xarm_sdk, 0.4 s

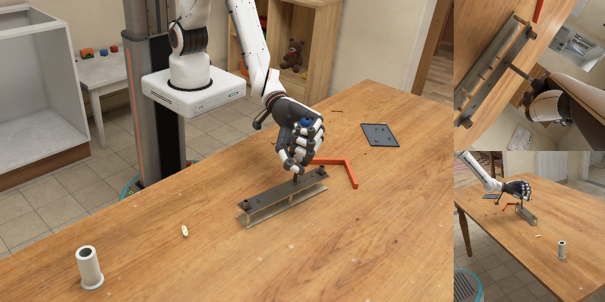R 724 -228 164, 48 -86 -18, 83 51 -21, 0, tips 49 91 145, 30 59 90, 8 56 92, -14 51 86, -31 48 81. Base. Camera 1178 -887 717, -60 58 -55, 69 72 1
arm.set_servo_cartesian([723.9, -227.6, 164.0, -130.5, 74.3, 170.1])
arm.set_gripper_position(0)
arm.move_thumb(49.4, 91.5, 145.3)
arm.move_index(29.5, 59.4, 90.1)
arm.move_middle(7.9, 55.8, 91.9)
arm.move_ring(-14.2, 50.8, 85.5)
arm.move_little(-31.0, 48.5, 81.1)
base.move(0.0, 0.0, 0.0)

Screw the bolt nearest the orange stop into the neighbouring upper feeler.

arm.set_servo_cartesian([722.0, -227.4, 158.5, -128.8, 73.6, 172.2])
arm.move_thumb(49.0, 92.2, 144.9)
arm.move_index(30.1, 65.4, 82.3)
arm.move_middle(7.7, 65.4, 85.0)
arm.move_ring(-15.6, 59.9, 77.6)
arm.move_little(-31.9, 57.3, 70.6)
